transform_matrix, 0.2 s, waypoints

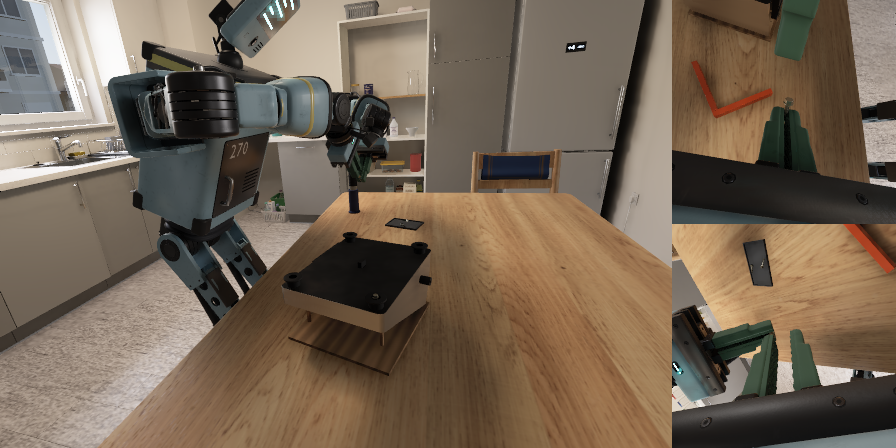R 450 -47 245, 11 61 -78, -16 -77 -62, 14. L 451 16 212, -12 -66 -74, -98 17 0, 3. Base. Camera 652 -931 419, -27 90 -34, 96 27 -7
right matrix: 0.980 -0.163 0.110 0.450 -0.196 -0.766 0.613 -0.047 -0.016 -0.622 -0.783 0.245; gripper: 0.014
left matrix: -0.129 -0.985 -0.118 0.451 -0.729 0.175 -0.662 0.016 0.672 0.001 -0.740 0.212; gripper: 0.003
base: 0.000 0.000 0.000

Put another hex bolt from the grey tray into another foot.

right matrix: 0.984 -0.138 0.114 0.447 -0.179 -0.747 0.641 -0.025 -0.003 -0.651 -0.759 0.242
left matrix: -0.128 -0.985 -0.119 0.451 -0.729 0.175 -0.662 0.016 0.672 0.002 -0.740 0.212; gripper: 0.000
